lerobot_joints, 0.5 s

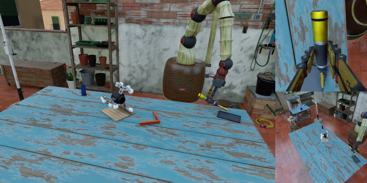R joints -34 22 32 111 -17 25 -37, 388 200 95, -4 -19 -98, -100 4 4, 30. Torso joints 277. Base. Camera 1643 -17 664, -89 -23 -41, -25 97 2
{"j1.pos": -34.1, "j2.pos": 21.8, "j3.pos": 31.5, "j4.pos": 110.7, "j5.pos": -17.3, "j6.pos": 24.7, "j7.pos": -36.8, "grip.pos": 23, "t1.pos": 277.2, "forward.pos": 0.0, "left.pos": 0.0, "turn_left.pos": 0.0}

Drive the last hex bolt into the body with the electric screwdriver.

{"j1.pos": -33.7, "j2.pos": 17.8, "j3.pos": 29.1, "j4.pos": 112.4, "j5.pos": -18.7, "j6.pos": 31.2, "j7.pos": -37.8, "grip.pos": 0, "t1.pos": 277.3, "forward.pos": 0.0, "left.pos": 0.1, "turn_left.pos": 0.0}
